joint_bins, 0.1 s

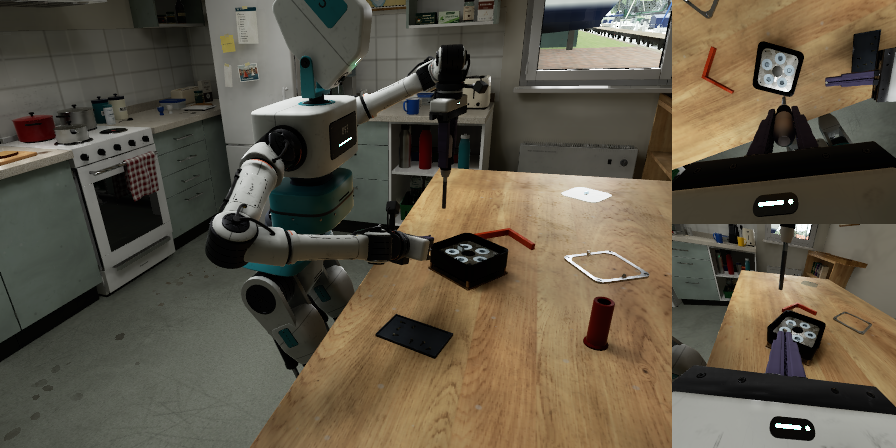R joints 37 74 -62 120 -40 29 -82, 400 -105 145, 24 91 -33, 97 -26 0, 2. L joints 114 18 -86 90 113 -101 60, 417 39 317, 0 0 -100, -26 -97 0, 29. Torso joints 322. Base. Camera 588 -1168 650, -35 85 -39, 93 36 -5

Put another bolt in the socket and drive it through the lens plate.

124 125 131 127 134 127 121 0 130 114 128 115 129 128 129 0 128 128 128 128
